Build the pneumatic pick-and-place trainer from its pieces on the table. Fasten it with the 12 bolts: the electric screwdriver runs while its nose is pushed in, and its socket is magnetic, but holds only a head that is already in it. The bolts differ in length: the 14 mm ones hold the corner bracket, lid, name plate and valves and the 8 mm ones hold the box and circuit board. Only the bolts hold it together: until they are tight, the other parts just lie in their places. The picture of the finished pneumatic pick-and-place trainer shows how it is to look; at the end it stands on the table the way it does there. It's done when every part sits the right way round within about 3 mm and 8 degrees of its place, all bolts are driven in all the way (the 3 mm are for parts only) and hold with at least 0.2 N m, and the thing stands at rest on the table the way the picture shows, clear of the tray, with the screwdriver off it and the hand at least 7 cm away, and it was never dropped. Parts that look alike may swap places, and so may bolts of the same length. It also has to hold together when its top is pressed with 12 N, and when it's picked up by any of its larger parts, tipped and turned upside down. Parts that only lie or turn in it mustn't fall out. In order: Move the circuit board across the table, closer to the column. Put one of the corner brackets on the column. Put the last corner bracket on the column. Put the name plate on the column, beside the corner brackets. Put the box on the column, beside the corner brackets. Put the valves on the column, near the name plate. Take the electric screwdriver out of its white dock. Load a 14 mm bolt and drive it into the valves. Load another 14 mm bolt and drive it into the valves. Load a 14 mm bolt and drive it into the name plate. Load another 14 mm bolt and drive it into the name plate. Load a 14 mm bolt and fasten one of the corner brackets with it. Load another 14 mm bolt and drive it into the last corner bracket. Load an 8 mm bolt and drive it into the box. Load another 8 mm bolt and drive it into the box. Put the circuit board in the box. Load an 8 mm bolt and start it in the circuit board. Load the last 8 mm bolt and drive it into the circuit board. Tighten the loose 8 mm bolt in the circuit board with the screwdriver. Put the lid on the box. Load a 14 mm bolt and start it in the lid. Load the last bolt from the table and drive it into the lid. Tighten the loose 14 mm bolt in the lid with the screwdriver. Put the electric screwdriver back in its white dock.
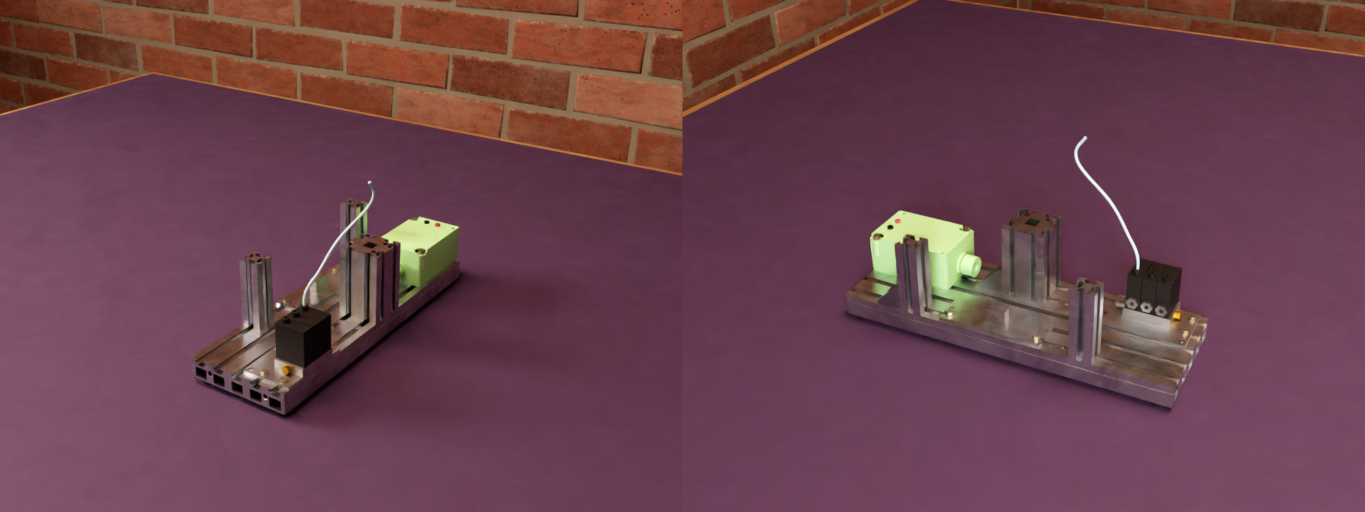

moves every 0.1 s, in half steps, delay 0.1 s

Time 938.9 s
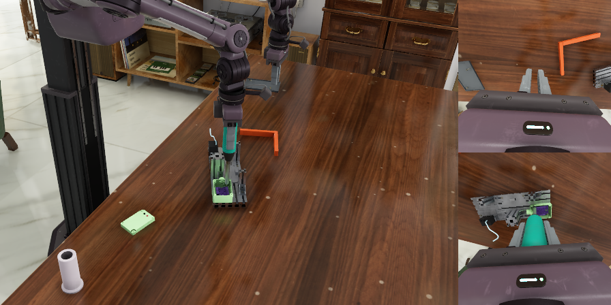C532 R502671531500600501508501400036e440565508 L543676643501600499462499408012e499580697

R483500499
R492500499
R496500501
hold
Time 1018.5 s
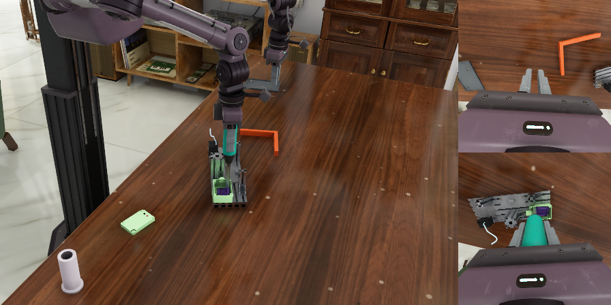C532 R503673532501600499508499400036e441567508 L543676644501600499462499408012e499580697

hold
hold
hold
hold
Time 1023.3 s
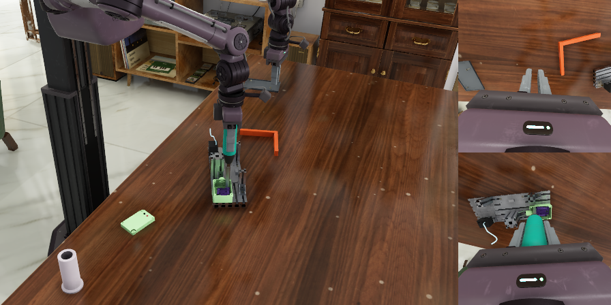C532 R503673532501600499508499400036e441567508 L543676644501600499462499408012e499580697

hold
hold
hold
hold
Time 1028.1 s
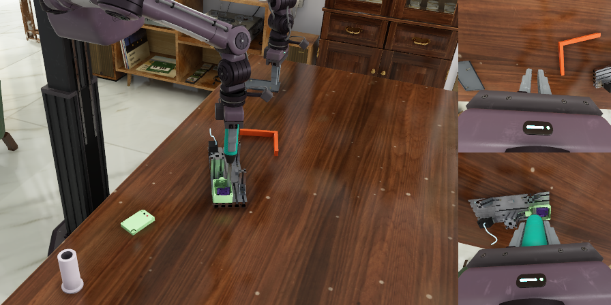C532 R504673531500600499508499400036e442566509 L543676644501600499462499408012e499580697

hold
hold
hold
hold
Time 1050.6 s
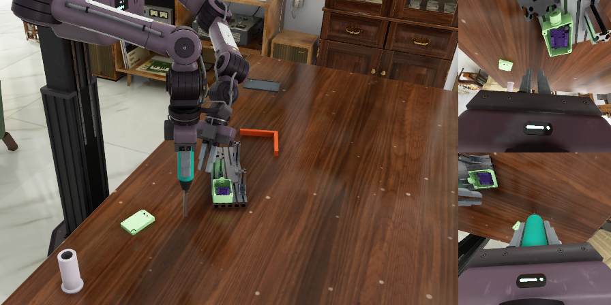C532 R477659481500600499508499400036e406565490 L486688523480582447593498462012e488616633

hold
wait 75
L498494504
L498484504499502498500
L498468507499506496500e510478497
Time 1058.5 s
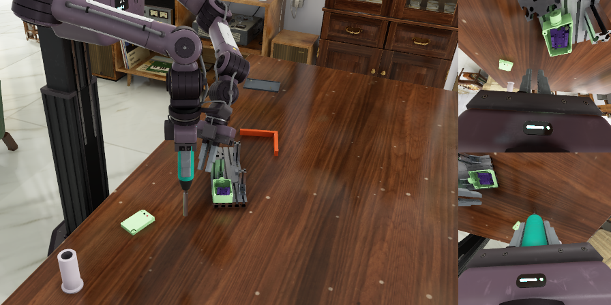C532 R477659481500600499508499400036e406565490 L486688523480582447593498462012e488616633

L496442514498518491500
L493418522493530485500
L492402528489540481500
L493396529487548479500
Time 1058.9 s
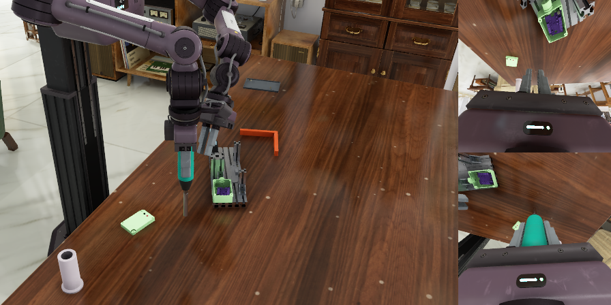C532 R477659481500600499508499400036e406565490 L485674526478582447584489448012e493610637

L493404532486554475500
L490420535484560472500
L490444538481562472500
L491468542481564472500
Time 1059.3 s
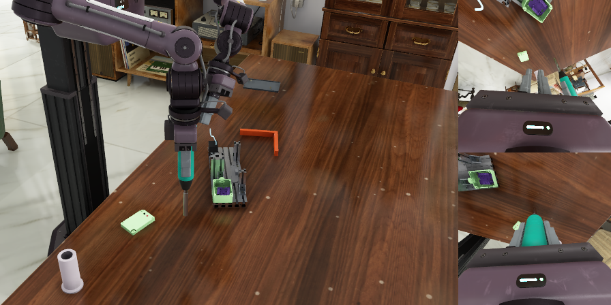C532 R477659481500600499508499400036e406565490 L484654533472581448551467421012e499599643

L491486542479564473500
R500494506 L493494541477562473500
R503494516499500498500 L493498541477562473500e511476528
R508494530499500496500 L493496541475562474500
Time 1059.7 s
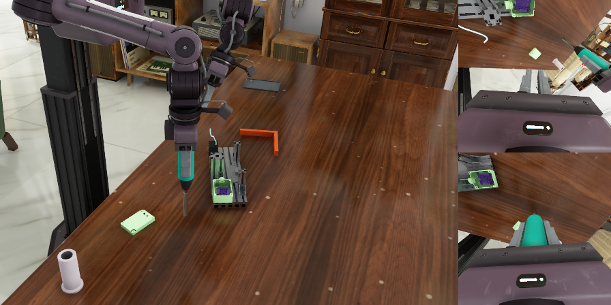C532 R477658481500600499508499400036e406565490 L482652542465579450500447415012e502593650

R514490556498500494500 L491498542475562474500
R522486578496500493500 L491500542474562472500
R526484591498500491500e524490506 L493502541472562474500
R528484597498500491500 L493506541471560475500
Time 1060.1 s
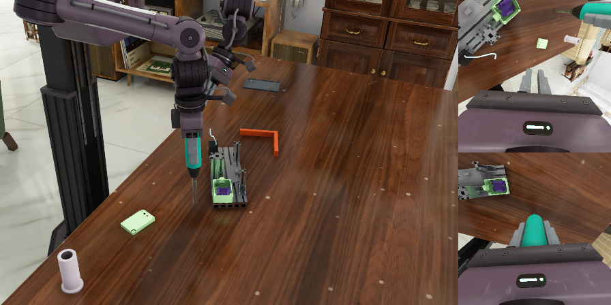C532 R482657494505600497508497400036e407565490 L481652550458578453452437439012e505588657

R528484600497500490500 L491518539468560475500
R526486601497500490500 L491536539469560476500
R528486600498500491500e548488522 L493560535472556479500
R526490598498500491500 L496584532473550481500
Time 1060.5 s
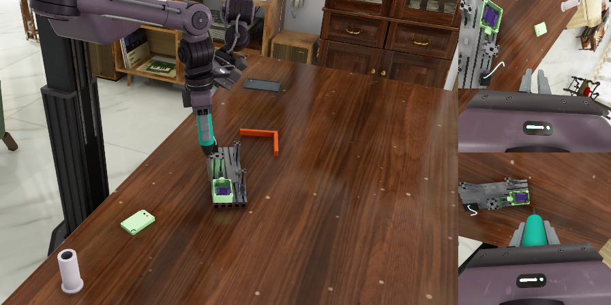C532 R488654516513599495508494400036e413563492 L479658558452576456422440483012e505586662

R525498587498500491500 L495598531474542482500
R523510573498498491500 L497600527479536484500
R518528545 L494590524481532487500
R513542518500500497500 L494570518482526489500
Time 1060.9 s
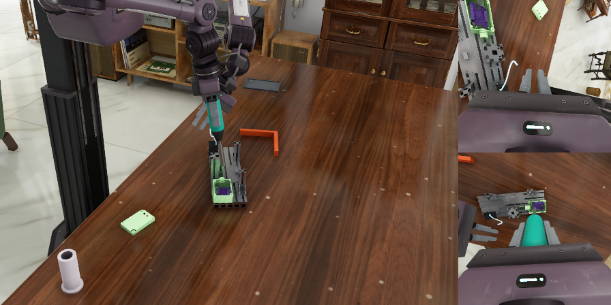C532 R494656534519598493508492401036e424562497 L479680564448574459415451519012e504593661

R511554501e528522511 L496548514488518492500
R510554497 L497528508493512495500
R507540496 L498512507
R503524497
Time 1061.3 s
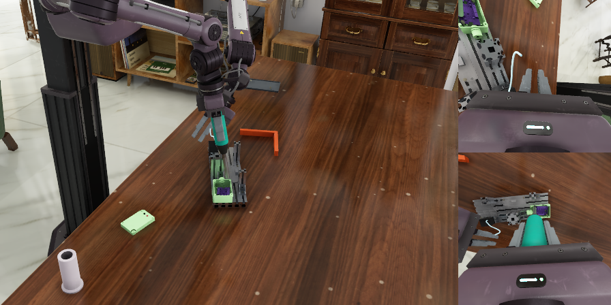C532 R497668534519598493508492401036e430566499 L478690566446574460416457534012e503597660

R500508500
hold
hold
L498498501
hold
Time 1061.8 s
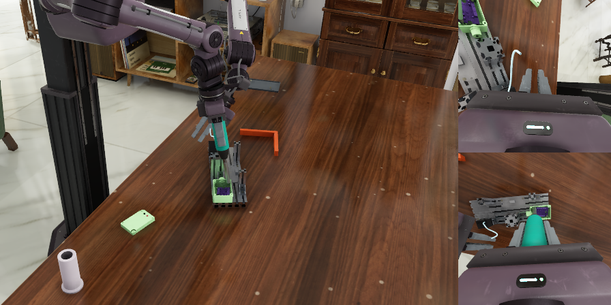C532 R498671533520598493508492401036e431568499 L478690567446574459416457533012e503597660

hold
R497496503
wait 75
R495496504499500498500
R493498504496500495500
R488500505496500493500
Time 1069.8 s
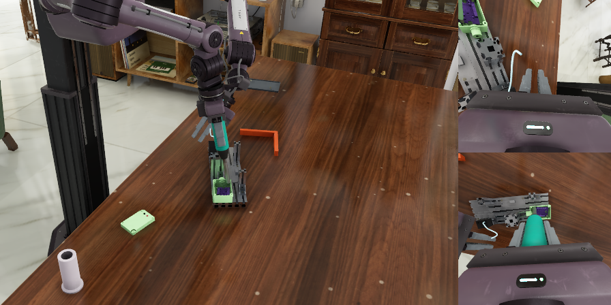C532 R497671534520598493508491401036e431568499 L478690567446574459416457533012e503597660

R488500508496500493500
R488502508496500493500
R490504506496500493500
R490504503498502494500
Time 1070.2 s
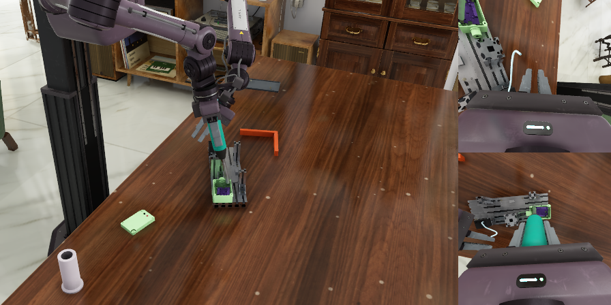C532 R495672534525596490507488401036e429569498 L478690567446574459416457533012e503597660

R493502504
R495502504500500497500
R497502503
R498502501499500498500
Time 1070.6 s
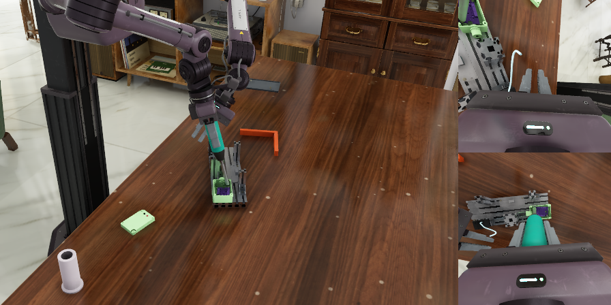C532 R494673535528595489506487401036e428570498 L478690567446574459416457533012e503597660

R500500503
hold
hold
hold
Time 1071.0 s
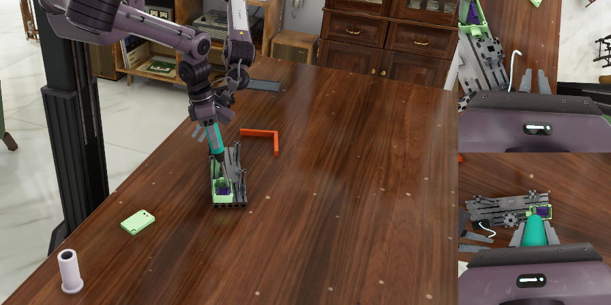C532 R494674535529595489506487401036e428571498 L478690567446574459416457533012e503597660

hold
hold
hold
hold
hold
hold
hold
hold
hold
hold
hold
R498498501
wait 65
R498498501
hold
